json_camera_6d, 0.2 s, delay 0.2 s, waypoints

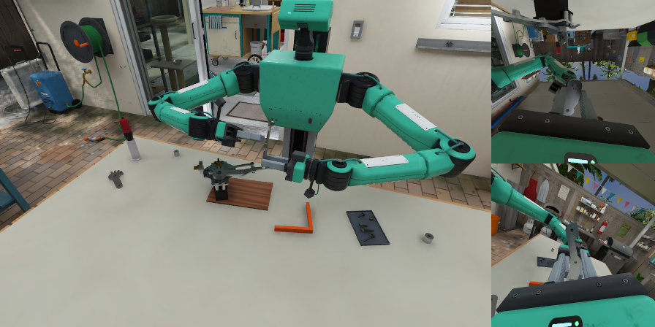R 40 -79 803, 93 20 -31, -31 -1 -95, 29. L 66 -9 806, -93 -20 31, -37 39 -84, 26. Base. Camera 1510, -3 -79 -61
{"right": {"position": [0.040, -0.079, 0.803], "rotation": [0.198, -0.979, -0.049, -0.309, -0.014, -0.951], "gripper": 0.029}, "left": {"position": [0.066, -0.009, 0.806], "rotation": [-0.050, 0.899, 0.435, -0.368, 0.389, -0.845], "gripper": 0.026}, "base": [0.000, 0.000, 0.000]}

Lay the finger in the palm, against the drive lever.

{"right": {"position": [0.055, -0.076, 0.797], "rotation": [0.203, -0.978, -0.047, -0.307, -0.018, -0.951], "gripper": 0.029}, "left": {"position": [0.066, -0.009, 0.806], "rotation": [-0.050, 0.899, 0.436, -0.368, 0.389, -0.845], "gripper": 0.017}, "base": [0.000, 0.000, 0.000]}
